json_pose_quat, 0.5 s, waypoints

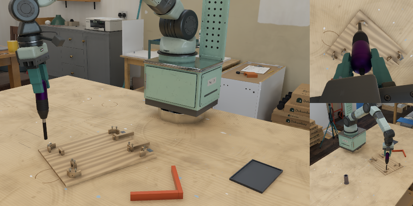R 549 -168 221, -7 10 -99, -85 -52 1, 34. Camera 1094 614 485, -78 -53 -33, -57 82 2
{"arm": {"position": [0.549, -0.168, 0.221], "rotation": [0.025, -0.871, 0.487, 0.054], "gripper": 0.034}}

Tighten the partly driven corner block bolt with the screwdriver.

{"arm": {"position": [0.545, -0.162, 0.208], "rotation": [0.023, -0.871, 0.488, 0.054], "gripper": 0.000}}
